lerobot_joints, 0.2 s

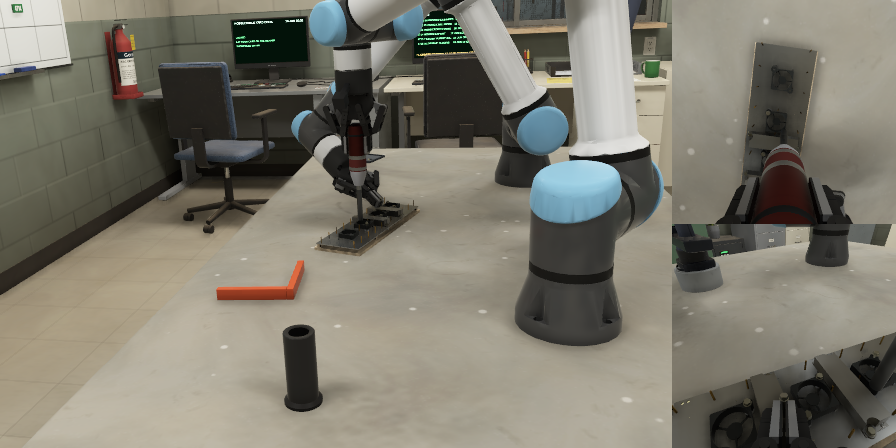R joints 8 30 108 88 50 29, 416 -80 50, -67 56 -49, 65 76 0, 2. L joints 33 9 103 112 89 -67, 433 17 196, -1 -1 -100, 98 -17 -1, 36. Camera 209 1367 463, 19 -93 -31, -98 -18 -5
{"right_j1.pos": 7.7, "right_j2.pos": 29.6, "right_j3.pos": 107.9, "right_j4.pos": 87.8, "right_j5.pos": 49.9, "right_j6.pos": 28.7, "right_grip.pos": 2, "left_j1.pos": 32.8, "left_j2.pos": 9.4, "left_j3.pos": 102.6, "left_j4.pos": 111.8, "left_j5.pos": 89.4, "left_j6.pos": -67.2, "left_grip.pos": 42}

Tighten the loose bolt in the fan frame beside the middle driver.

{"right_j1.pos": 7.7, "right_j2.pos": 29.6, "right_j3.pos": 108.1, "right_j4.pos": 88.3, "right_j5.pos": 50.2, "right_j6.pos": 28.9, "right_grip.pos": 1, "left_j1.pos": 32.9, "left_j2.pos": 9.2, "left_j3.pos": 103.0, "left_j4.pos": 112.3, "left_j5.pos": 89.6, "left_j6.pos": -67.1, "left_grip.pos": 31}
